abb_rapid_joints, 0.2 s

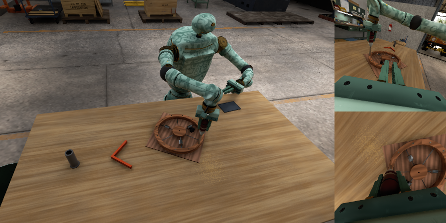R joints 112 35 -95 56 -127 111 30, 672 -335 938, 7 -8 -99, -71 -71 0, 35. L joints 63 38 -58 109 -71 38 -66, 497 -20 962, 7 -99 -9, -100 -7 0, 10. Torso joints 211. Base. Camera 1128 -873 1631, -62 41 -66, 50 86 6
T_ROB_R: MoveAbsJ [112.0,34.7,-94.6,56.0,-126.6,111.1,29.7], vmax, fine, tool0;
T_ROB_R: g_MoveTo 34.6;
T_ROB_L: MoveAbsJ [62.8,38.0,-57.5,109.3,-70.6,38.1,-65.7], vmax, fine, tool0;
T_ROB_L: g_MoveTo 10.1;
Set_torso [211.3];
Set_base [0.0,0.0,0.0];

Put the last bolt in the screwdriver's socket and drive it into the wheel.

T_ROB_R: MoveAbsJ [111.5,34.7,-94.4,56.0,-126.6,110.6,30.0], vmax, fine, tool0;
T_ROB_R: g_MoveTo 24.7;
T_ROB_L: MoveAbsJ [62.9,38.0,-57.5,109.2,-70.6,38.1,-65.7], vmax, fine, tool0;
